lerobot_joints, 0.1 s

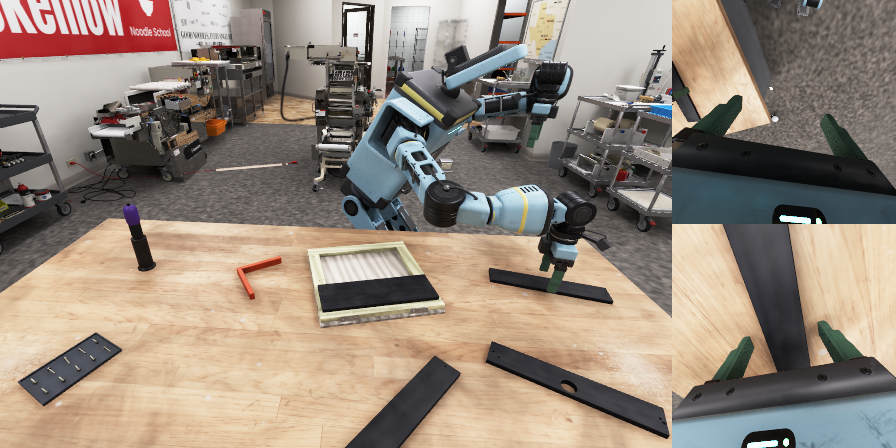R joints 94 46 -63 81 -109 95 14, 583 -346 31, 0 0 -100, 28 -96 0, 90. L joints 132 17 -70 101 -74 111 -92, 430 41 306, 0 0 -100, 0 100 0, 110. Torso joints 353. Base. Camera 521 -1304 594, -49 73 -47, 83 56 1
{"right_j1.pos": 94.4, "right_j2.pos": 46.1, "right_j3.pos": -62.7, "right_j4.pos": 81.1, "right_j5.pos": -109.0, "right_j6.pos": 94.6, "right_j7.pos": 13.8, "right_grip.pos": 82, "left_j1.pos": 132.2, "left_j2.pos": 17.4, "left_j3.pos": -69.9, "left_j4.pos": 100.5, "left_j5.pos": -74.1, "left_j6.pos": 110.6, "left_j7.pos": -92.1, "left_grip.pos": 100, "t1.pos": 353.3, "forward.pos": 0.0, "left.pos": 0.0, "turn_left.pos": 0.0}

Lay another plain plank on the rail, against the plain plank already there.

{"right_j1.pos": 93.5, "right_j2.pos": 46.0, "right_j3.pos": -62.9, "right_j4.pos": 80.7, "right_j5.pos": -109.6, "right_j6.pos": 93.3, "right_j7.pos": 13.7, "right_grip.pos": 73, "left_j1.pos": 132.2, "left_j2.pos": 17.4, "left_j3.pos": -69.9, "left_j4.pos": 100.6, "left_j5.pos": -74.1, "left_j6.pos": 110.6, "left_j7.pos": -92.0, "left_grip.pos": 100, "t1.pos": 353.3, "forward.pos": 0.0, "left.pos": 0.0, "turn_left.pos": 0.0}
